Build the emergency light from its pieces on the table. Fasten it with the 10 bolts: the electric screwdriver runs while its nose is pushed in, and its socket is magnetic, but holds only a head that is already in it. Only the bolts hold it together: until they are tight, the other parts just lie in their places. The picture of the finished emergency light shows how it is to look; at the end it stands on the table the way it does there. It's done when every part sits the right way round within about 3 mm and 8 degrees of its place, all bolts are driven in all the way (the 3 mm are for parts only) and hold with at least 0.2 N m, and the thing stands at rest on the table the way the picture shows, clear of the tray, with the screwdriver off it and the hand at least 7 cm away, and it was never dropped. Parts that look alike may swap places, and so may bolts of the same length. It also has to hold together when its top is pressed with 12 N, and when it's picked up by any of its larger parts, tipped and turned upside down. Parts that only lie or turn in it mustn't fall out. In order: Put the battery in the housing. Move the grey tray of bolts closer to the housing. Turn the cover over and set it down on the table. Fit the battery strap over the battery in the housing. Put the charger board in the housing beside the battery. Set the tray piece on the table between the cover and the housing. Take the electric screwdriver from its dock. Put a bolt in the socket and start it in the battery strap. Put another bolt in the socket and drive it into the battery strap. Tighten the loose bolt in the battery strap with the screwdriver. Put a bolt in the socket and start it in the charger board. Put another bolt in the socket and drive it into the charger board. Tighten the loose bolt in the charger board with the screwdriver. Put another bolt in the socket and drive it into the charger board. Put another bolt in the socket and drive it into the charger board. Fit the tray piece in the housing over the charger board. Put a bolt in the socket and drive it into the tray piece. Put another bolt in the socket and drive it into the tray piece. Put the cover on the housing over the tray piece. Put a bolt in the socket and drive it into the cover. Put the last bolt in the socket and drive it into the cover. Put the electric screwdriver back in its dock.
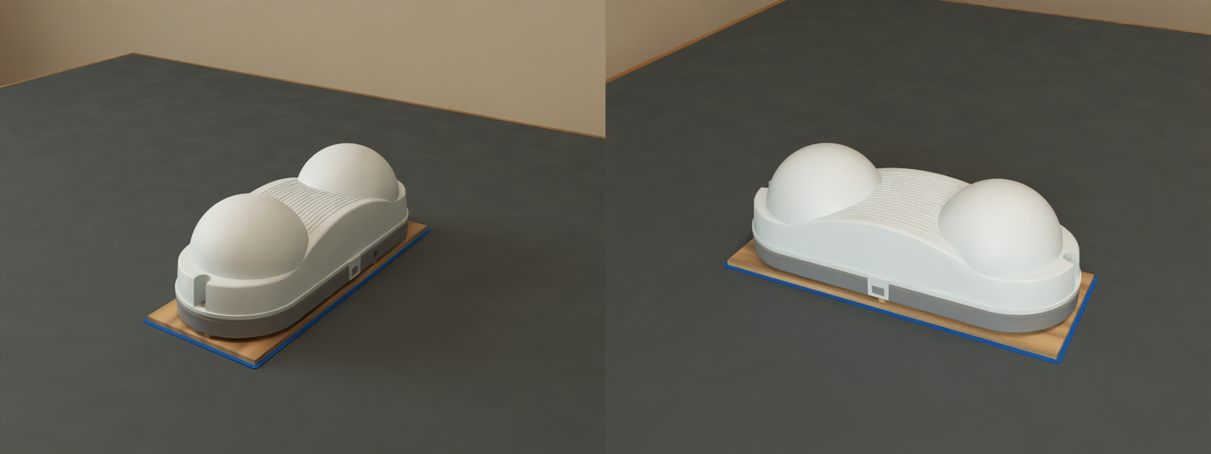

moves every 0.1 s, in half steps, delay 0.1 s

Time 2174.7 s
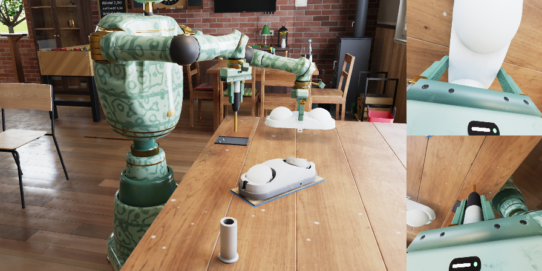C518 R528573572500600497413498450030e485518514 L607604630498600500482499402107e547539671

B518434499
B518436499
B517438500
B515444500
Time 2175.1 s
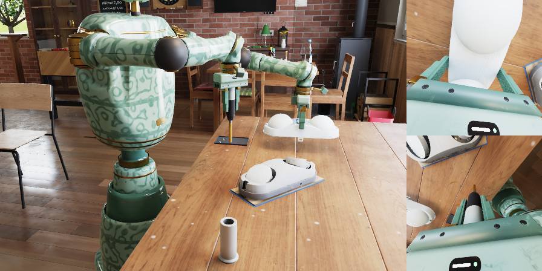C518 R522573543500600497413498450030e479518485 L601604601498600500482499402107e541539642

B514448500
B513455500
B511463499
B508470499
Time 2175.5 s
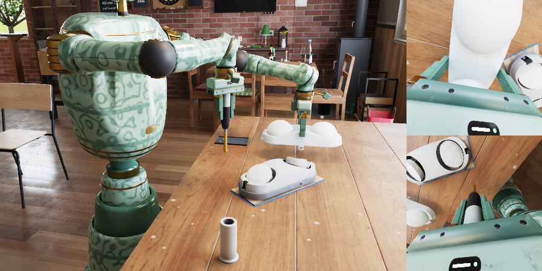C518 R516573520500600497413498450030e473518462 L595604578498600500482500402107e536539620

B506478500
B504486500
hold
hold
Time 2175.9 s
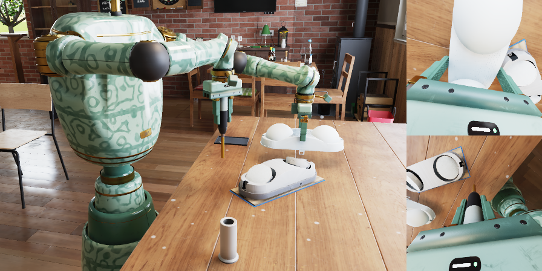C518 R514573510500600497413498450030e471518452 L593604567498600500482500402107e534539609

hold
hold
hold
hold
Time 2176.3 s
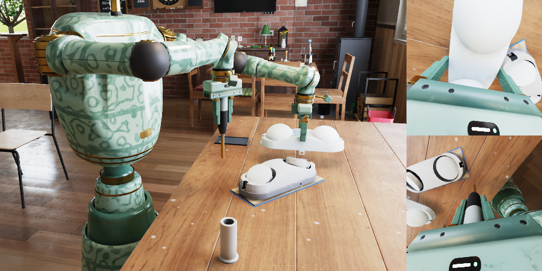C518 R514573510500600497413498450030e471518452 L593604567498600500482499402107e534539609

hold
hold
hold
hold
hold
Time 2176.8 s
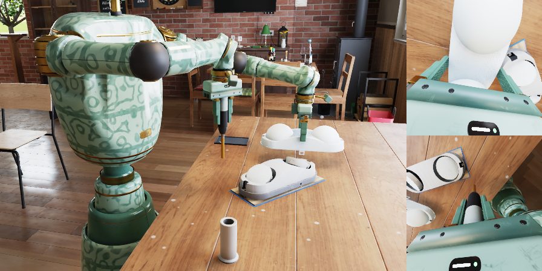C518 R514573510500600497413498450030e471518452 L593604567498600500482499402107e534539609

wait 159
L498492499500502500500
L497484497500506500500
L494472490500514500500
L490458485500520500500
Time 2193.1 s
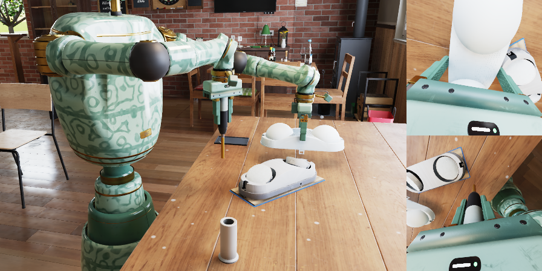C518 R514573510500600497413498450030e471518452 L593602567498600500479499402107e534538609

L489448480500526500500
L488446478500528500500
L486452477500528500500
L485464479500528500500
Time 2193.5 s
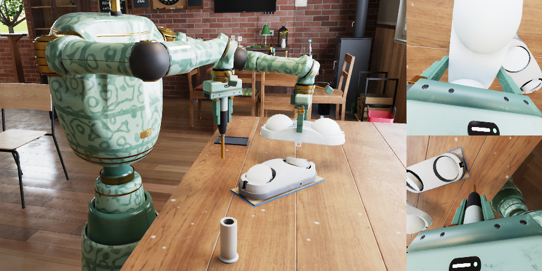C518 R514573510500600497413498450030e471518452 L591592562498600500460499408107e535535610

L485478479500528500500
L485490479500530500500
L485496479499530502500
L485498479499528502500
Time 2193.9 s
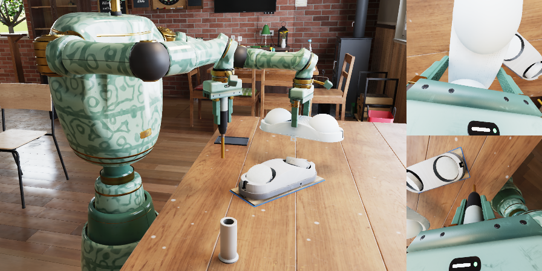C518 R514573510500600497413498450030e471518452 L588588558499600500443500418107e535534609

L485498479500528500500
L485496479500530500500
L485496479500530500500
L485498479500528500500
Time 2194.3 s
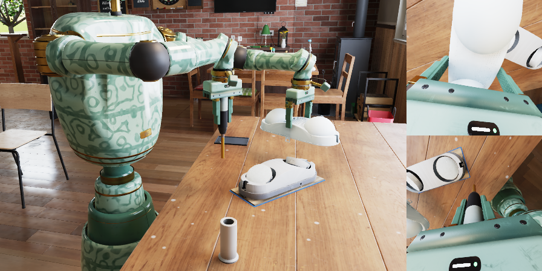C518 R514573510500600497413498450030e471518452 L585588553498600501426499432107e535535607

L485498479500528500500
L486498477500528500500
L486498477500530500500
L485498479500530500500
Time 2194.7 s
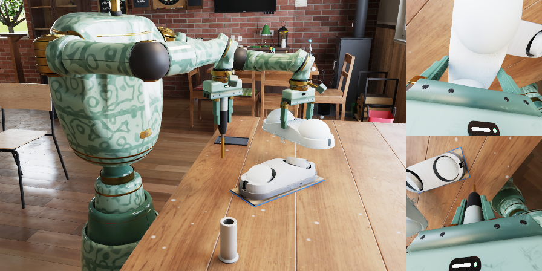C518 R514573510500600497413498450030e471518452 L582588548498600501412499452107e535536604

L487496480498528499500
L485496479498528499500
L485498479500528500500
L485498479500530500500
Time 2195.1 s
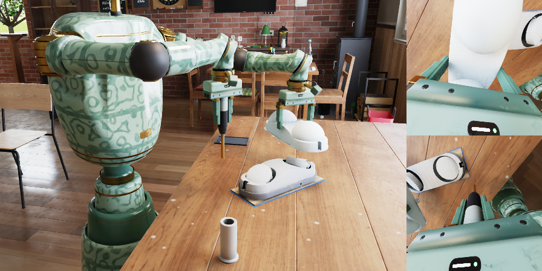C518 R514573510500600497413498450030e471518452 L579588544499600501405499470107e535537603

L485498479500530500500
L485498479500528500500
L485496479500528500500
L486496477500530500500
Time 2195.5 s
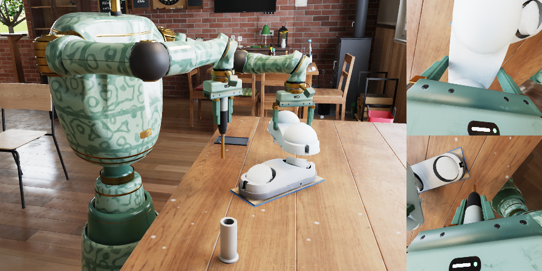C518 R514573510500600497413498450030e471518452 L576588539499600501400499492107e535538600

L484496477500530500500
L484496477500528500500
L485496479500528500500
L487498480500528500500
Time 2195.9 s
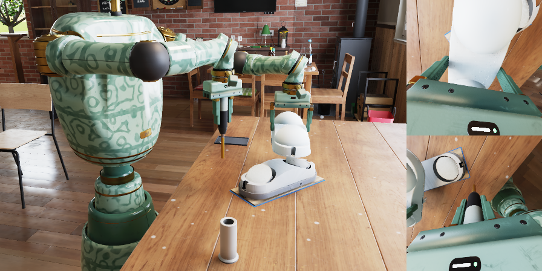C518 R514573510500600497413498450030e471518452 L573588534499600502401499515107e535538597

L488498478498528499500
L488498478498528499500
L486498477500530500500
L483498479500530500500
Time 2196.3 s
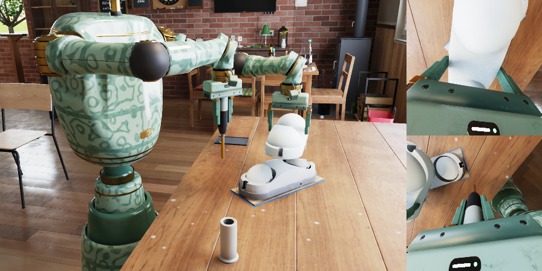C518 R514573510500600497413498450030e471518452 L570588529499600501406499535107e535539594

L485500479500528500500
L485504479500528500500
L485510481500530500500
L485516481499530498500
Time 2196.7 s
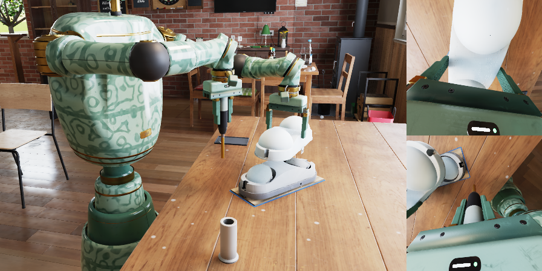C518 R514573510500600497413498450030e471518452 L566589524500600502418499558107e534541589

L485520481499528498500
L485522479500528500500
L487526480500528500500
L487528480500524500500
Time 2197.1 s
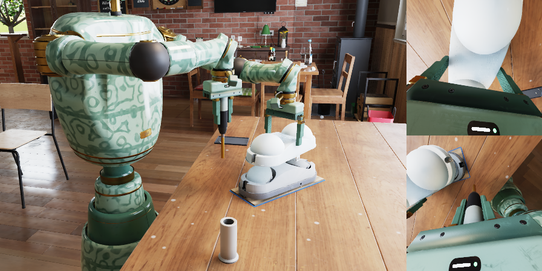C518 R514573510500600497413498450030e471518452 L563593520500600501431499572107e533544587

L490528485500518500500
L492532492500512500500
L495534496
L498530501
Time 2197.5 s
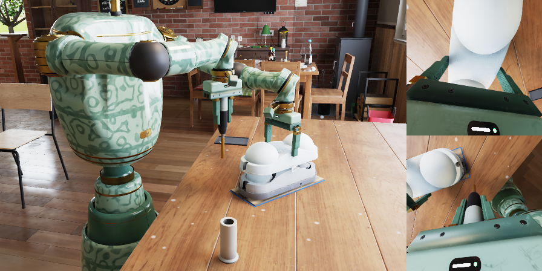C518 R514573510500600497413498450030e471518452 L561601517500600501443499582107e530549583

L499522502
L499514502
L500508500
hold
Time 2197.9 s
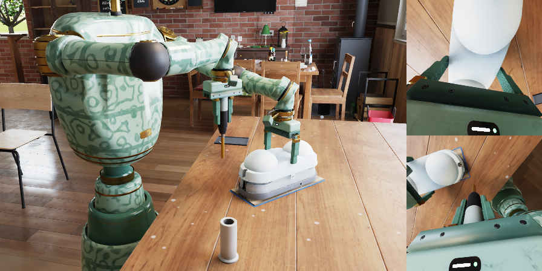C518 R514573510500600497413498450030e471518452 L561606517500600501443499582107e529550583

hold
hold
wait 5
L499498502500502500500
hold
